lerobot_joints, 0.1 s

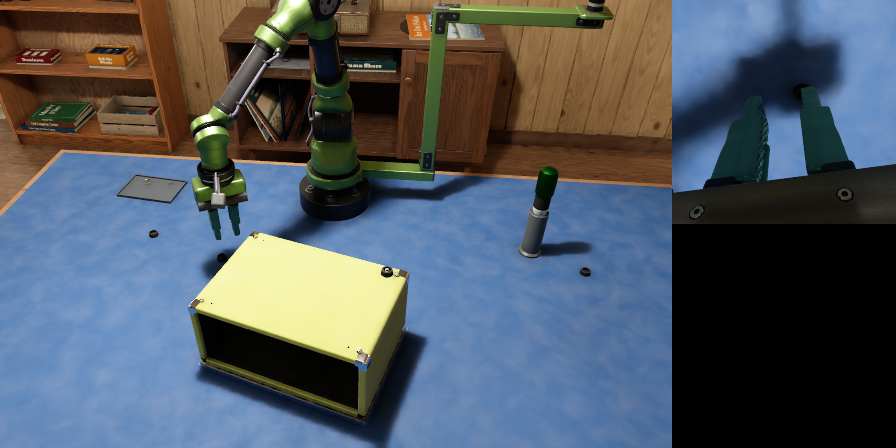R joints -1 13 -40 124 -2 54 91, 265 -184 100, 0 0 -100, 49 -87 0, 27. Camera 1140 166 814, -78 -11 -61, -13 99 -1
{"j1.pos": -1.4, "j2.pos": 13.1, "j3.pos": -39.8, "j4.pos": 124.3, "j5.pos": -2.3, "j6.pos": 53.8, "j7.pos": 90.9, "grip.pos": 29}

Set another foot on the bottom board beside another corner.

{"j1.pos": 5.3, "j2.pos": 18.6, "j3.pos": -38.0, "j4.pos": 126.0, "j5.pos": 5.7, "j6.pos": 47.1, "j7.pos": 82.5, "grip.pos": 29}
